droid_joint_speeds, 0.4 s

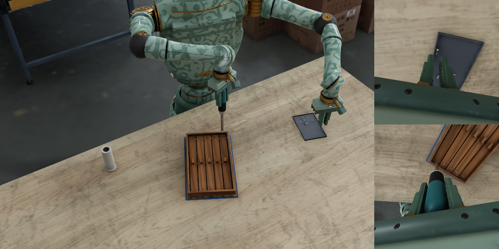R joints 118 15 -103 91 -104 98 11, 499 -27 218, 0 1 -100, 53 -85 -1, 31. L joints 92 53 -98 76 114 -87 -135, 565 386 47, 0 -2 -100, -7 -100 2, 12. Torso joints 257. Base. Camera 1769 -415 1374, -71 14 -69, 24 97 -5

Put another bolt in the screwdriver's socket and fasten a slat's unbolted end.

[-0.05, -0.01, -0.02, -0.02, -0.02, -0.04, 0.02, 1.00, -0.02, -0.05, 0.00, -0.06, -0.02, 0.01, -0.03, 0.89, 0.000, 0.000, 0.000, 0.000]
